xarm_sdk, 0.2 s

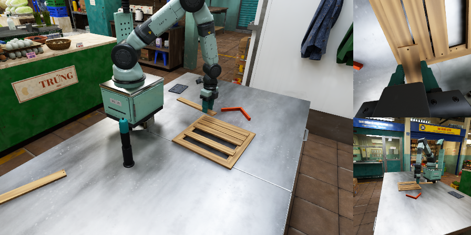R 330 204 89, 0 0 -100, -18 -98 0, 38. Camera 711 -725 649, -45 72 -53, 84 54 2
arm.set_servo_cartesian([329.8, 203.7, 88.8, -179.8, -0.2, -10.6])
arm.set_gripper_position(343)

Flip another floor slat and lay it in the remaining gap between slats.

arm.set_servo_cartesian([368.6, 174.1, 88.8, -179.8, -0.2, -9.6])
arm.set_gripper_position(255)
